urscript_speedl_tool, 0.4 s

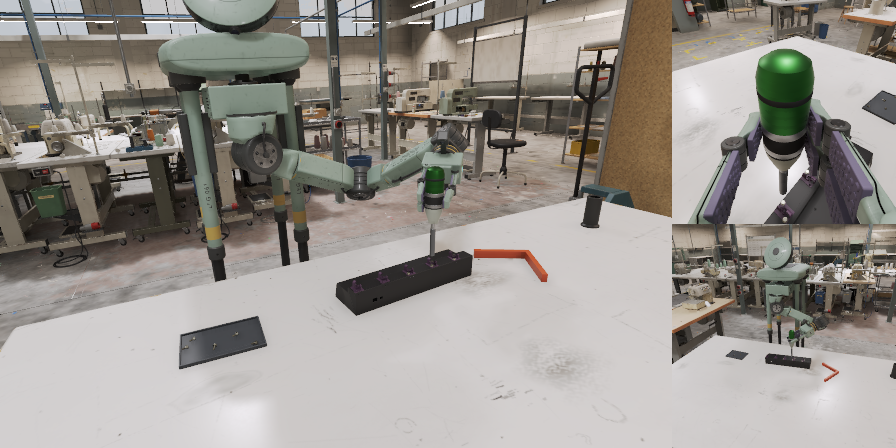R 185 222 732, -36 32 -88, -93 -1 37, 37. Base. Camera 429, -2 34 94, 100 6 0

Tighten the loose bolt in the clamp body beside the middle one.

speedl(in_tool([-0.023, 0.001, -0.002, 0.00, 0.00, 0.00]), a=5)
rq_move(212)
set_base([0.000, 0.000, 0.000])
